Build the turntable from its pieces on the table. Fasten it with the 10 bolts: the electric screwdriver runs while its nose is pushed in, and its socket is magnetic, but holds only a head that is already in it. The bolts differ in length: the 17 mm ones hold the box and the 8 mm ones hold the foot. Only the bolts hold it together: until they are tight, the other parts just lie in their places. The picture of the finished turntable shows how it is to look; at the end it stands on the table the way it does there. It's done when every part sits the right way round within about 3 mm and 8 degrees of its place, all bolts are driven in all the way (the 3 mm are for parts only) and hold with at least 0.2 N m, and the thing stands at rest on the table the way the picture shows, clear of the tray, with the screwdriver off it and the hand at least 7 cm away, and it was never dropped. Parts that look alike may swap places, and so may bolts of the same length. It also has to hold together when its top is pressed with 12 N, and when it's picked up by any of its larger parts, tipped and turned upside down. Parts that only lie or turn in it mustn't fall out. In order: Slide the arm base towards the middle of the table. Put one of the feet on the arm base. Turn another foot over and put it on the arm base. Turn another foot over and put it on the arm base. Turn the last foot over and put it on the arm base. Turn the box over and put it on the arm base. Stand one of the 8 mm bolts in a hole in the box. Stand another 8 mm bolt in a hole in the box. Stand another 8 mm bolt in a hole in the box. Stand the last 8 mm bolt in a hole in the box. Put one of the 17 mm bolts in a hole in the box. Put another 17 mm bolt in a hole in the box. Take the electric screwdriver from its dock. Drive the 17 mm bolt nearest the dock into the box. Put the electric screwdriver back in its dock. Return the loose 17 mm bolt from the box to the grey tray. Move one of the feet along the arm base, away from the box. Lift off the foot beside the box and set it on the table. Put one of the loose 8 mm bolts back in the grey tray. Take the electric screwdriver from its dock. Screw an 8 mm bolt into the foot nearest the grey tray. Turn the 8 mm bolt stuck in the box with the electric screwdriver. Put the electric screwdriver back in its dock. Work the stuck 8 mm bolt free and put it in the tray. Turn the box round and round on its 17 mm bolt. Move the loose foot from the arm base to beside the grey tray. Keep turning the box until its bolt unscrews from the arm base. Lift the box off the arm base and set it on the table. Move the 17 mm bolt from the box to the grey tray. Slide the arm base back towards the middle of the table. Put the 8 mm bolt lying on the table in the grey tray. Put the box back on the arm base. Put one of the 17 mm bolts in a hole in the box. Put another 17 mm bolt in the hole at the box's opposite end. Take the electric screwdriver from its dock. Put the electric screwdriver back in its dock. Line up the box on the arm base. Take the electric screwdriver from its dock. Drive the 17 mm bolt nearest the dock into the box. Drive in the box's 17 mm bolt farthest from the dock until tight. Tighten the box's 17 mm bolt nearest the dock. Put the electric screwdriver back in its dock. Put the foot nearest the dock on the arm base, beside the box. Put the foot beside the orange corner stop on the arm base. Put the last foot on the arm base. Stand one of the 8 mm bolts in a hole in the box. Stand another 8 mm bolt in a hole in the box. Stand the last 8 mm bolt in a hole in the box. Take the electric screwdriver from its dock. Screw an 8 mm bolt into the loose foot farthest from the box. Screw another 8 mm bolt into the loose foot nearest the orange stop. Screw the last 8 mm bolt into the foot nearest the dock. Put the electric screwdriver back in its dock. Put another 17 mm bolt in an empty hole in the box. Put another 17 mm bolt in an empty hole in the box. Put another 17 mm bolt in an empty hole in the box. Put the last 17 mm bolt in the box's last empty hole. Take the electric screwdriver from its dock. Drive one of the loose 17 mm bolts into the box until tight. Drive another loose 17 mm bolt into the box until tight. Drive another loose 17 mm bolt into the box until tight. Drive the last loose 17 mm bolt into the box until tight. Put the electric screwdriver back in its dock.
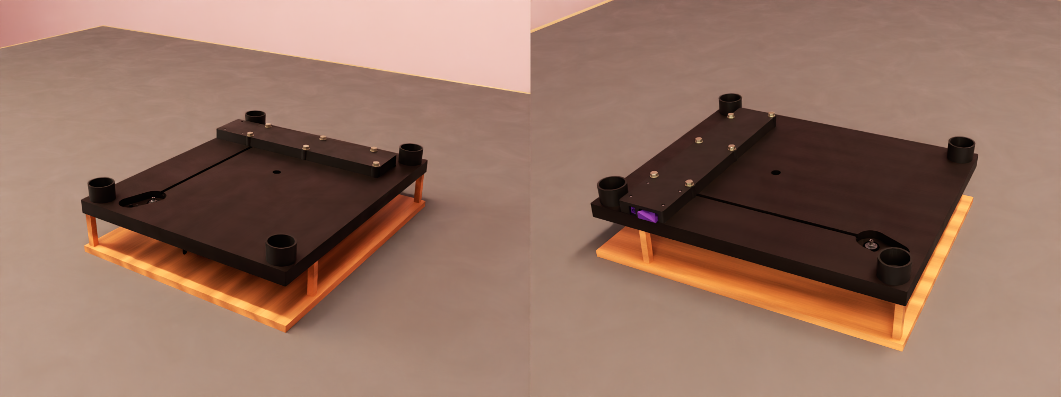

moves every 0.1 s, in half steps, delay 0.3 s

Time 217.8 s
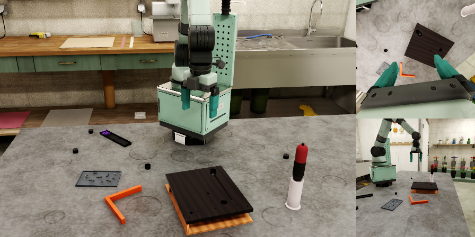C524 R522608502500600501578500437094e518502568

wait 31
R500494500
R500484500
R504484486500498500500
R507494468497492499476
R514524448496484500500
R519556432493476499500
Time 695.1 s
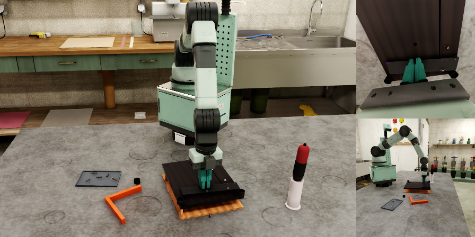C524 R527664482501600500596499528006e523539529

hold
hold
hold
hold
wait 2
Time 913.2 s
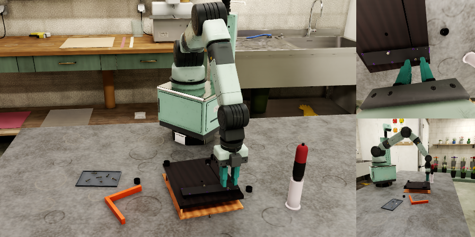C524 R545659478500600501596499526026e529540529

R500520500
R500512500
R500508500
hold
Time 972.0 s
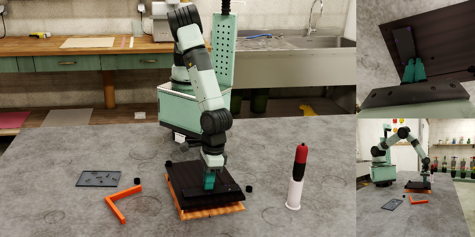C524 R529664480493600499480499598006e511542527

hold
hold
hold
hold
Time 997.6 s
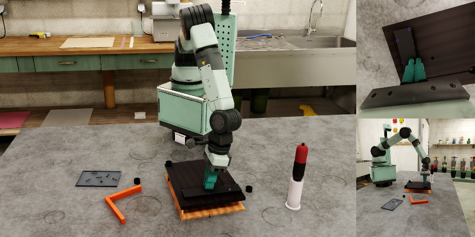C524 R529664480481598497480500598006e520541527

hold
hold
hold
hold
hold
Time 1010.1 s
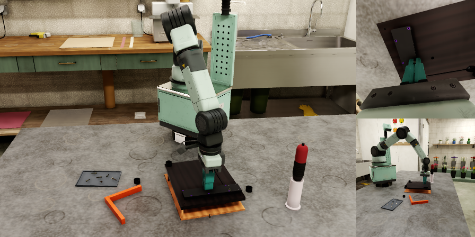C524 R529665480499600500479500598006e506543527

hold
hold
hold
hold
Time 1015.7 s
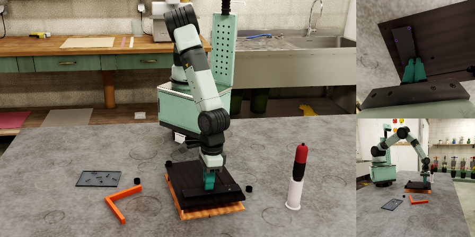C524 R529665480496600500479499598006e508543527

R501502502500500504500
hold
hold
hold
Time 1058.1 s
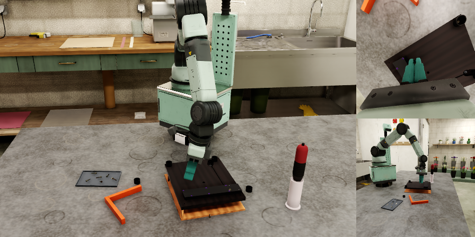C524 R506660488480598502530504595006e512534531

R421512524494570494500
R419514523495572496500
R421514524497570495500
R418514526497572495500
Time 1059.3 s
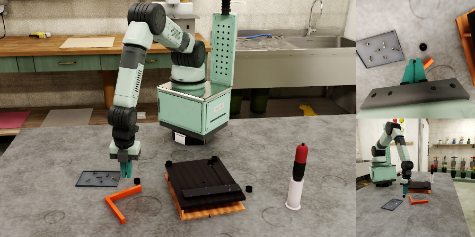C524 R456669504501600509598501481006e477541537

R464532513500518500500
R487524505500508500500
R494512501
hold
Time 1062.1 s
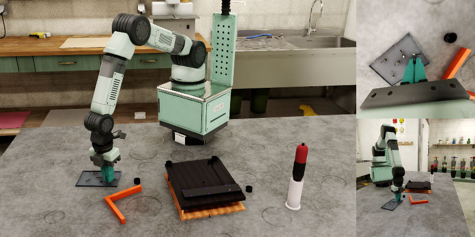C524 R443677509505600508589499455006e466550539

hold
hold
hold
hold
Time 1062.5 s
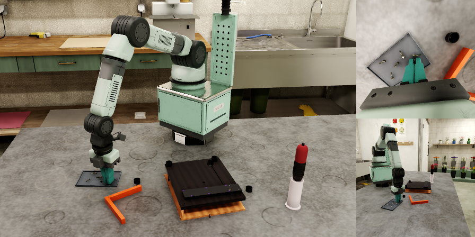C524 R443678509505600508589499455006e466551539

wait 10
R500504500500500500514
R500504500500500500506
hold
hold
R501500502
hold
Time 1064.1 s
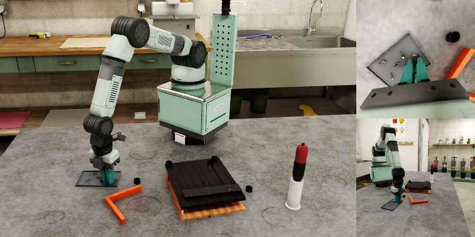C524 R443679509505600508589499455012e466551539

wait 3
R500496500
R499490498
R499482498
R500474500
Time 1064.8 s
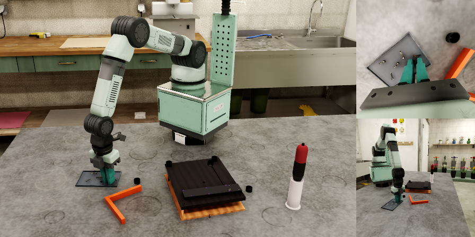C524 R443679509505600508589499455012e466551539

R500466500
R500468500
hold
hold
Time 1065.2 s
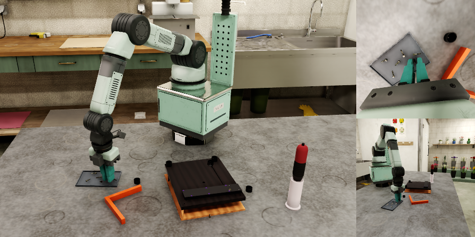C524 R443674509505600508589499455012e467547540

hold
R500500500
hold
hold
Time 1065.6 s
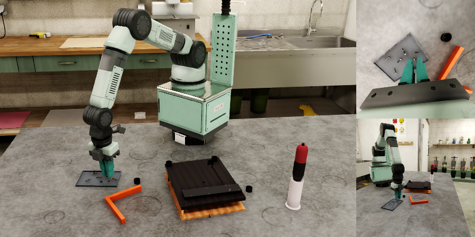C524 R443671509505600508589499455012e467545541

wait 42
R500492500
R500482500
R510472494500496500500
R527466487500490500489
R556470473498478501500
R580480462497468499500
R597490457499458498500
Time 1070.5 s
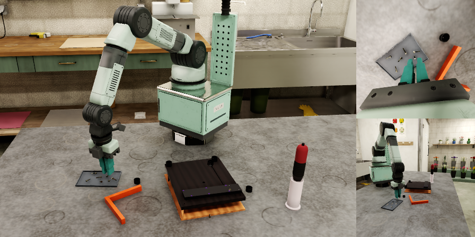C524 R445667508505600508590499457012e470541542

R600494457499454498500
R604496457497448499500
R604494460496446497500
R601494464496444497500
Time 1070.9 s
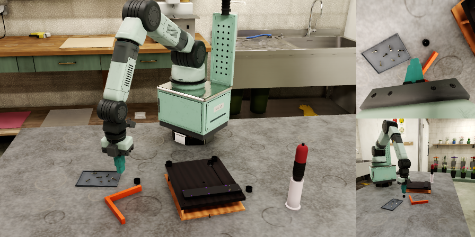C524 R461663501504600508598498480000e480538538

R602494465496442497500
R606496468497438499500
R610494468497436499500
R611494469497436499500
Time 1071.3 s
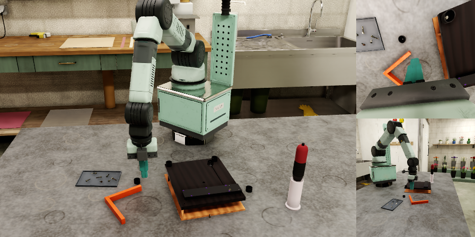C524 R482662493502600506598497519000e490536534

R606492472496436497500
R606494477496434497500e551504489
R609494478497434499500
R611494481497434499500
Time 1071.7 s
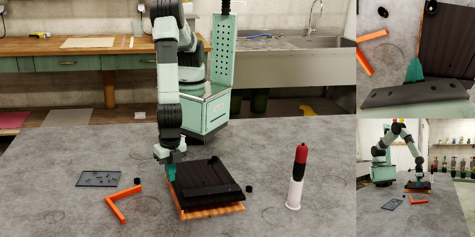C524 R505661486500600505580497560000e500537531

R608494480497434499500
R607494481497438499500
R608494480499440498500
R606494480499446498500
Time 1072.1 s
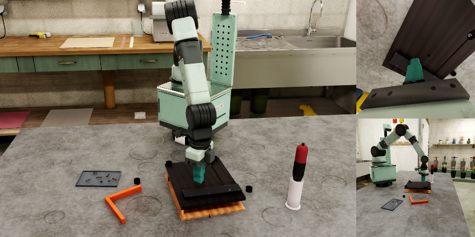C524 R530660481499600503537498593000e511538529

R597498480497454499500
R575508483497466499500
R546520488499480498500
R519520494500492500500
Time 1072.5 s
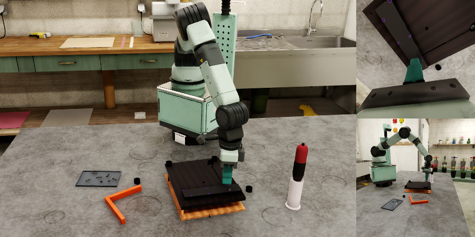C524 R549658478499600502503498600000e520543526

R510510497
hold
R499500498499500498500
hold
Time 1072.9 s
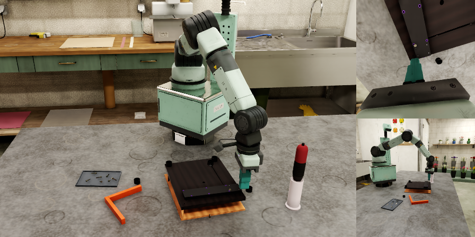C524 R558662476499600501489499599000e524548524

hold
hold
hold
hold
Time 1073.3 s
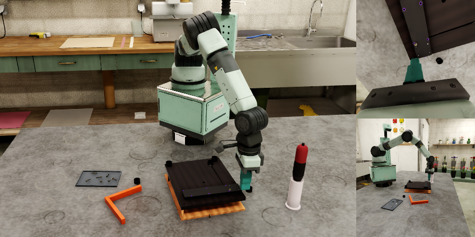C524 R558662475500600501489499599000e524548524

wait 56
R500498500
R500496500
R497486502
R489468504
R471456509
R444458518
R419470527
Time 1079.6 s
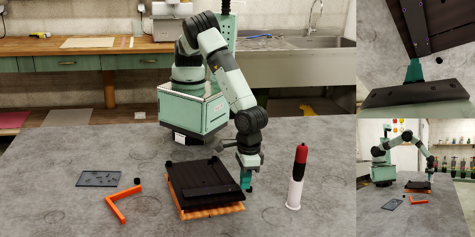C524 R557659476500600501489499599000e523545525

R408484533
R407502534
R406520532
R419536527
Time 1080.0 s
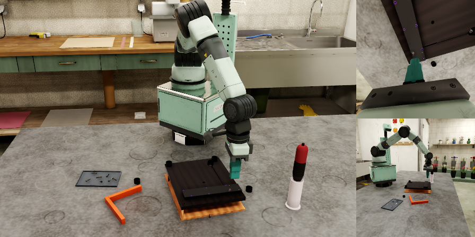C524 R545652480500600500489500599000e513536530

R449552520
R472558511
R487552505
R496532500
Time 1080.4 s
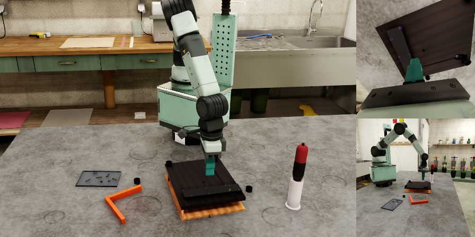C524 R527659486500600501489499599000e504536531

R499516498
hold
R500500500
hold
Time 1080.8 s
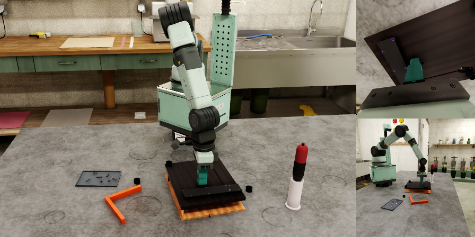C524 R525666487500600501489499599000e504541528

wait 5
R501500497
R499500494
R497500490
R496500489
R496500489
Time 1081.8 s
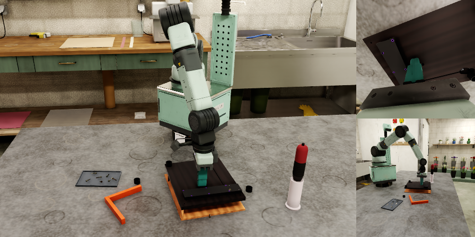C524 R525666486500600501489499599000e504541528

R497500490
R497500490
R497500490
R496500489
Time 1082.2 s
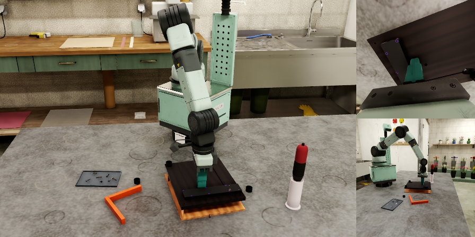C524 R524666484500600501489499599000e503542528

R497500490
R498500488
R501500502
hold
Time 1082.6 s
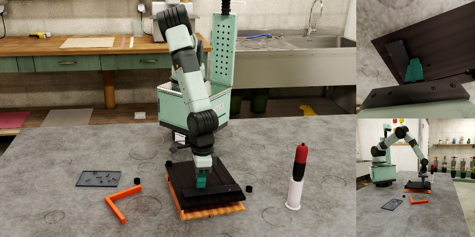C524 R524666482500600501489499599000e502543527

hold
hold
hold
hold
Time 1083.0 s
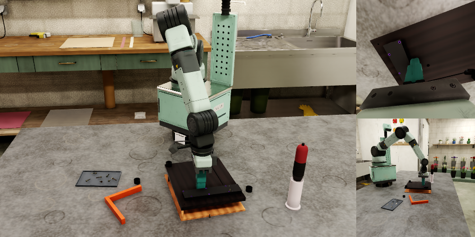C524 R524666483500600501489499599000e502543527

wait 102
R498500501
R498498505
R495498507
R484498504
R470500501
R461500497
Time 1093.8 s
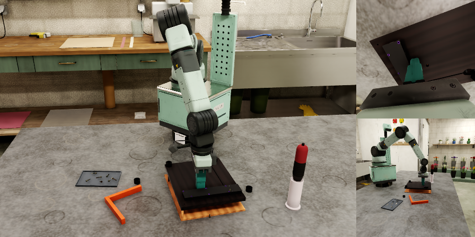C524 R523666483500600501489499599000e502542528

R459502493
R462500489
R466500489
hold
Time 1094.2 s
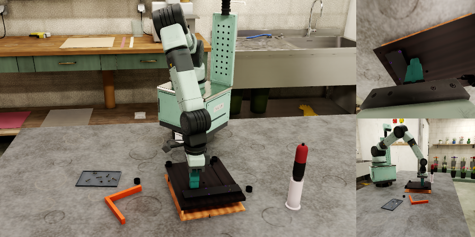C524 R516666483500600501489499599000e498542528

hold
R500500500
hold
hold
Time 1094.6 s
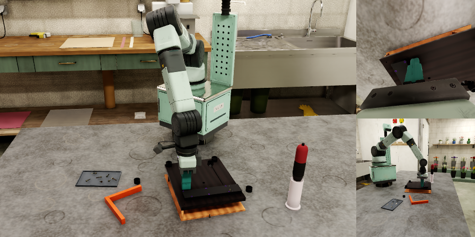C524 R512666482500600501489499599000e495543529

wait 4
R501500497
R500500496
R500500496
R500500496
R500500496
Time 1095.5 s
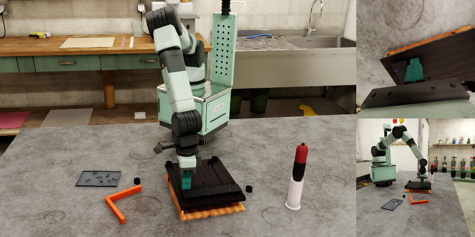C524 R512666481500600501489499599000e494544529

hold
hold
hold
hold
